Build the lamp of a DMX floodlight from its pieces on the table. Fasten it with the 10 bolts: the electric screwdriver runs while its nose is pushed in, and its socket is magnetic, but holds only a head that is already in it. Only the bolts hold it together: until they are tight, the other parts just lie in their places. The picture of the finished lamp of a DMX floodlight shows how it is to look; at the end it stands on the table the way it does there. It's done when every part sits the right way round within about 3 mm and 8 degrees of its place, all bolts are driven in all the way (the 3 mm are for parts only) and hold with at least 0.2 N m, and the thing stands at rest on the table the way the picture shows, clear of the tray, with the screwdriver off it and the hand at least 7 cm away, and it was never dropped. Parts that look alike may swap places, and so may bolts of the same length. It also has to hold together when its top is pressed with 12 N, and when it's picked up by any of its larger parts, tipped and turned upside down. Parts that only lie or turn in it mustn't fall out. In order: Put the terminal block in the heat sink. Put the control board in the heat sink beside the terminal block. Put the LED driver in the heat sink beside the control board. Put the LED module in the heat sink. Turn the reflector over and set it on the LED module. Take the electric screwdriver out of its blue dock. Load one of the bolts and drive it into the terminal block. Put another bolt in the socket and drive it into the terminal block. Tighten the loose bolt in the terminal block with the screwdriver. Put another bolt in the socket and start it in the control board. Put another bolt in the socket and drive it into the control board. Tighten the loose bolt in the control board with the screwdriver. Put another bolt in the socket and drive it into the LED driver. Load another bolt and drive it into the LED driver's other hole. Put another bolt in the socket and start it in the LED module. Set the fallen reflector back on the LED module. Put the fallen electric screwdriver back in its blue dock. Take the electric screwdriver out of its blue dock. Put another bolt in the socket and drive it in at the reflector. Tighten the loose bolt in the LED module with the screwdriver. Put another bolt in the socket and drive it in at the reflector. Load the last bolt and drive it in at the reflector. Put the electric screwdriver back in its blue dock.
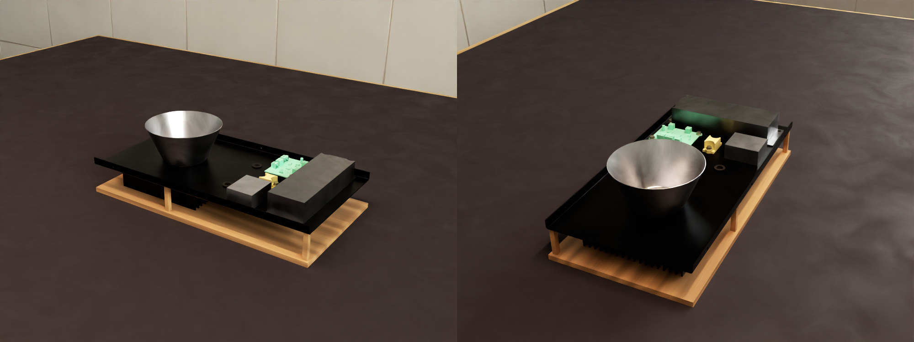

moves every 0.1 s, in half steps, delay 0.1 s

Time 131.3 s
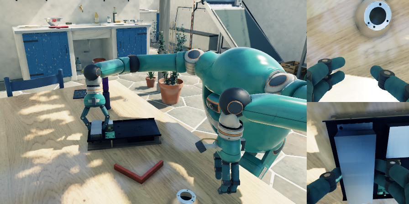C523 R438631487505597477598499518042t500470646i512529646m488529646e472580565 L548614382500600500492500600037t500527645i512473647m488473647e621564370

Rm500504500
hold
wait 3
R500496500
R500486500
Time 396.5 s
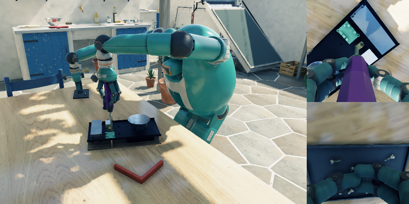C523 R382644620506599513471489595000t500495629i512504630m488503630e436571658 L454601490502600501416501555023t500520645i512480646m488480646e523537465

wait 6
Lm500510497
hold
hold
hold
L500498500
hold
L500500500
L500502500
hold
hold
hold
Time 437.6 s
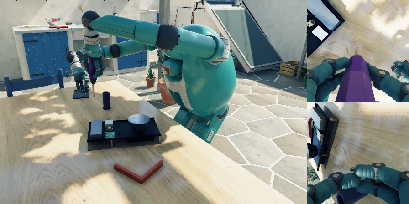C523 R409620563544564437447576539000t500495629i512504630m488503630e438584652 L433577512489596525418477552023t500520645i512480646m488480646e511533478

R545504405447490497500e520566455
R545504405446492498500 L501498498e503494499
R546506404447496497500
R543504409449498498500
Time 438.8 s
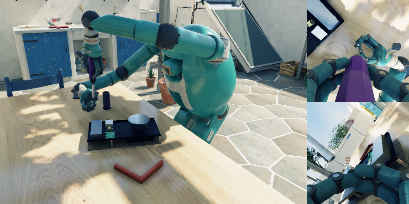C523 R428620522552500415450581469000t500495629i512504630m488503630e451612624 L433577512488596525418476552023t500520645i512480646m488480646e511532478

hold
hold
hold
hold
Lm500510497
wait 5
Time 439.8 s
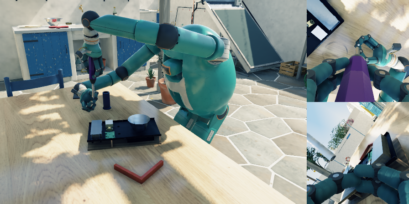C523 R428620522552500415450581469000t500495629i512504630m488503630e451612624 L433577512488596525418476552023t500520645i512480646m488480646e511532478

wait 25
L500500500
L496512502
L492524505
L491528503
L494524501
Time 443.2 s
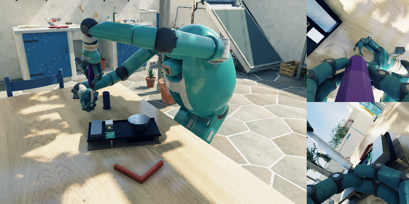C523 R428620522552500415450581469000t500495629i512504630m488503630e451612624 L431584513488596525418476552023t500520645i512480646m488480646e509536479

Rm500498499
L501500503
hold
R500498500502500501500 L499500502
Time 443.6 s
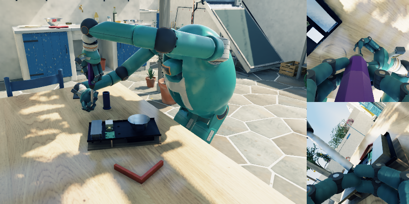C523 R428620522552500415450581469000t500495629i512504630m488503630e451612624 L431584513488596525418476552023t500520645i512480646m488480646e509536479

R500498500507500504500
R499498502513500506500 L499498502
R501498503520500510500 L501498503i500512496
R499498504524500511500
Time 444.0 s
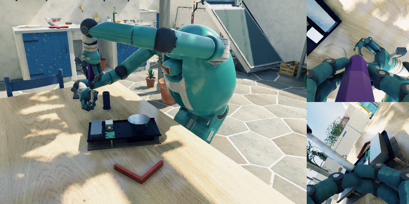C523 R428620522552507415447581475000t500495629i512504630m488503630e449610626 L431584514488596525418476552023t500520645i512480646m488480646e509536479

R498496503526500512500
R499498502524500511500
R499498502514500507500 L501492498
L502486497
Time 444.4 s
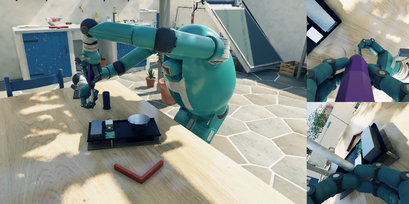C523 R428620522550526418440579489000t500495629i512504630m488503630e445605629 L431584514488596525418476552023t500520645i512480646m488480646e509536479

L502480497
L502478497
L507480500
R501502498 L509484504
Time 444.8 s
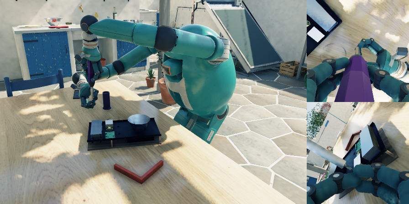C523 R428620523550527418440579489000t500495629i512503630m488503630e444604630 L431581513488596525418476552023t500520645i512480646m488480646e510535479

hold
R502500501
L500498500
hold
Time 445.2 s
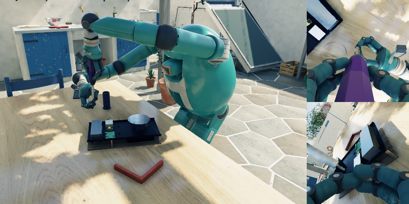C523 R428620523550527418440579489000t500495629i512503630m488503630e445604630 L432580514488596525418476552023t500520645i512480646m488480646e510534478

hold
hold
hold
hold
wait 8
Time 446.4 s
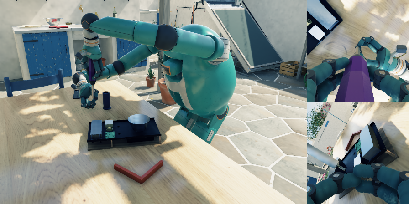C523 R428620523550527418440579489000t500495629i512503630m488503630e444604630 L432579514488596525418476552023t500520645i512480646m488480646e510534479

hold
hold
hold
hold
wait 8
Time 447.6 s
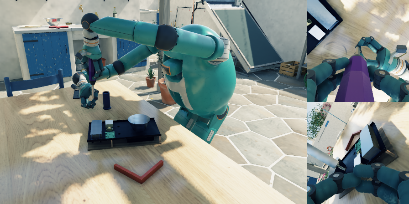C523 R428620523550527418440579489000t500495629i512503630m488503630e444604630 L432579514488596525418476552023t500520645i512480646m488480646e510534479

hold
hold
hold
hold
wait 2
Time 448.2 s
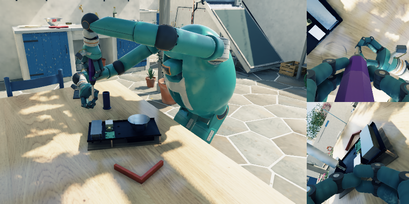C523 R428620523550527418440579489000t500495629i512503630m488503630e444604630 L432579514488596525418476552023t500520645i512480646m488480646e510534479

hold
hold
hold
hold
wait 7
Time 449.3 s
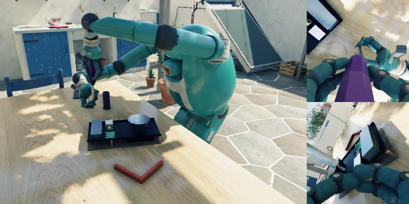C523 R428620523550527418440579489000t500495629i512503630m488503630e444604630 L432579514488596525418476552023t500520645i512480646m488480646e510534479

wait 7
R495496508 L505502492498500499500
R487492520 L514506483495500497500
R474490543501498506500t500500499i500501500m500500499e489480528 L526514464489500495500
R463490567503496514500t500497500i500504501m500503500 L537520447484500492500
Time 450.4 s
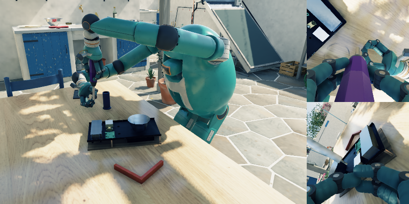C523 R426619525550527418439579489000t500495629i512503630m488503630e444604631 L434581511490597523418479553023t500520645i512480646m488480646e511534478

R455492583506490530500t500494501i500507501m500506501 L546526430479500489500
R454502592508484546500m500506501 L552532424475500486500
R454504596510480554500 L546534430476500489500i500511496
R454506599511478553500 L538538441480500490500
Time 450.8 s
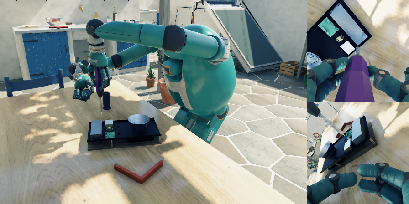C523 R416619544547544423422561487002t500490629i512509630m488509631e441597641 L444587496498600507417494555023t500520645i512480646m488480646e516533472

R455504598512476551500i500501500 L525536466487500494500e513502487
R455506595514472552500 L512534486
R456506593515470550500 L503526499m500511496
R455508595516466549500e495454533 L500522500
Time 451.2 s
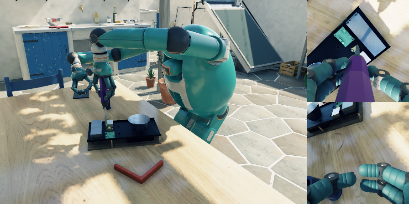C523 R406620565539567436408529474004t500489629i512510631m488510631e439588651 L449595489501600500416501555023t500520645i512480646m488480646e520534468

R457514596517464544500 L500512500
R457516596518462543500 L500504500
R458520594520462542500
R458520594521460540500 Lt500486495i500512496
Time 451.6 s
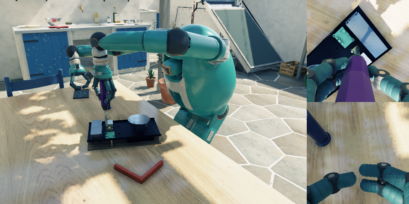C523 R396624585528584454413503452004t500489630i512510631m488510631e438580658 L449598489501600500416501555023t500520645i512480646m488480646e520536468

R458526594524458537500
R457532591526456534500
R458534590525456531500
R459534588526456529500
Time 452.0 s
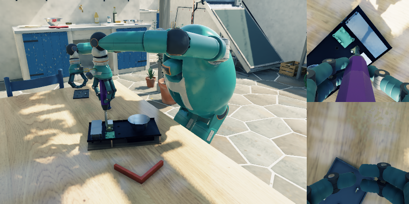C523 R386630606515596476433492426004t500489630i512510631m488510631e439575662 L449598489501600500416501555023t500520645i512480646m488480646e519536468

R461536585527456525500e504486512 Li500511496
R466536574526460519500
R476532551519474515500
R488532526510488507500
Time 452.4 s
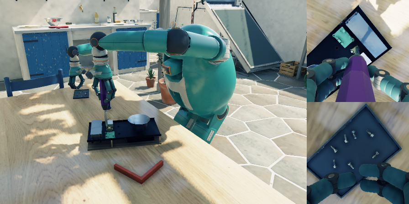C523 R378638623502600497459498409004t500489630i512510631m488510631e440573665 L449598489501600500416501555023t500520645i512480646m488480646e520536468

R496520509503496502500
R499508502502498501500
hold
R501500498
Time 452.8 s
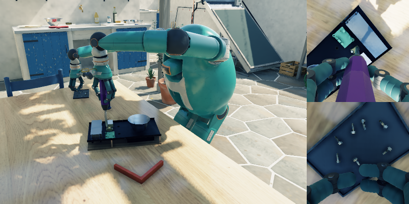C523 R377641625500600500462500407004t500489630i512510631m488510631e440574665 L449598489501600500417501555023t500520645i512480646m488480646e519536468

hold
hold
hold
hold
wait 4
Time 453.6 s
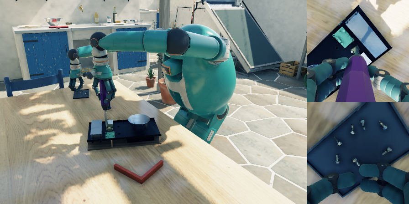C523 R377642625500600500462500407004t500489630i512510631m488510631e440574665 L449598489501600500416501555023t500520645i512480646m488480646e520536468

hold
hold
hold
hold
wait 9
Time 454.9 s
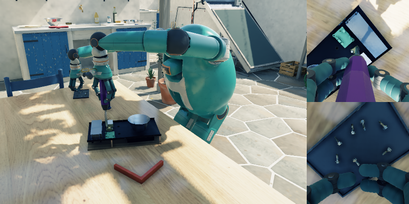C523 R377642625500600500462500407004t500489630i512510631m488510631e440574665 L449598489501600500416501555023t500520645i512480646m488480646e520536468

hold
hold
hold
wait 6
R502502501
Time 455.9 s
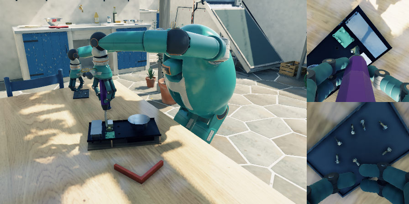C523 R377642625500600500462500407004t500489630i512510631m488510631e440574665 L449598489501600500416501555023t500520645i512480646m488480646e519536468

R504512498 L501500503
R507522497500502500500 L501502506
R504524498 L501504506
R501518498 L501502503
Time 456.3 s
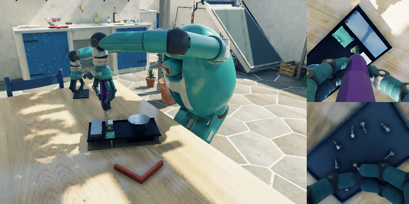C523 R378644625500600500462500408004t500489630i512510631m488510631e440575665 L449598490501600500416501555023t500520645i512480646m488480646e519536468

R501510498 L500502500
Rt500505500i500495500m500495500 L500504500
L500504500
Rt500505500i500495500m500495500 L500502500
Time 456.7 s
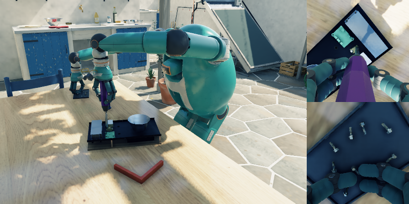C523 R378646624500600500461500408000t500491630i512508631m488508631e440577664 L449600490501600500416501555023t500520645i512480646m488480646e519536468

Rt500501499i500499499m500499499
Rt500503498i500497498m500497498
R500494500m500497498 L500498500
R500488500
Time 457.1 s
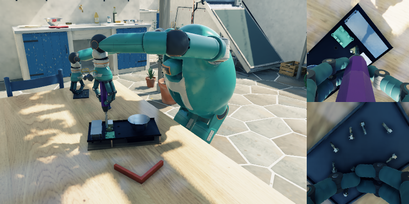C523 R378646624500600500461500408000t500495629i512505630m488505630e440577664 L449600490501600500417501555023t500520645i512480646m488480646e519537468

R500484500
R500486500m500499500
hold
hold
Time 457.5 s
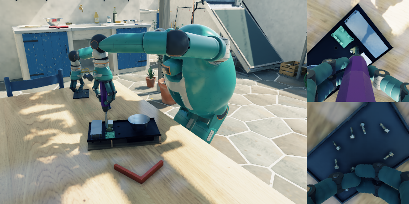C523 R378644624500600500461500408000t500495629i512505630m488504630e440575665 L449600490501600500416501555023t500520645i512480646m488480646e519537468

hold
hold
hold
hold
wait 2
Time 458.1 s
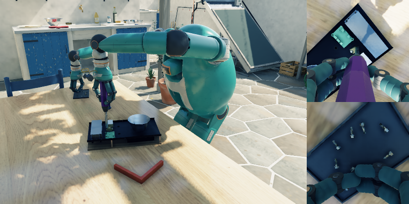C523 R378644624500600500461500408000t500495629i512505630m488504630e440575665 L449600490501600500416501555023t500520645i512480646m488480646e519537468

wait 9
L501498498
hold
L501498496m500510496
hold
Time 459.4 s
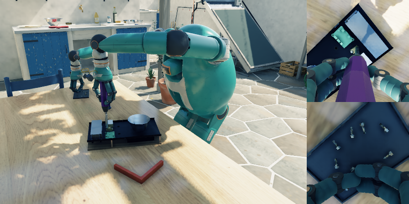C523 R378644624500600500461500408000t500495629i512505630m488504630e440575665 L449600490501600500416501555023t500520645i512480646m488480646e519537468

hold
hold
Lt500485494i500512496
L500496500m500511497
hold
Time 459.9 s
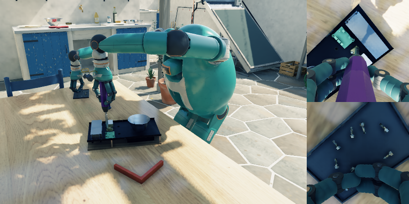C523 R378644624500600500461500408000t500495629i512505630m488504630e440575665 L449600489501600500416501555023t500520645i512480646m488480646e519537468

hold
hold
hold
L500500500i500511496m500510496
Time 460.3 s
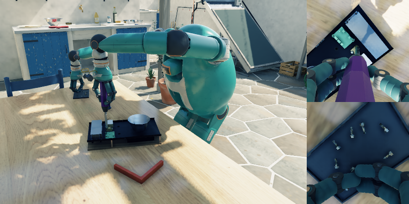C523 R378644624500600500461500408000t500495629i512505630m488504630e440575665 L449600489501600500416501555023t500520645i512480646m488480646e519537468

Lt500486494
hold
hold
Lt500485494i500512496m500511496
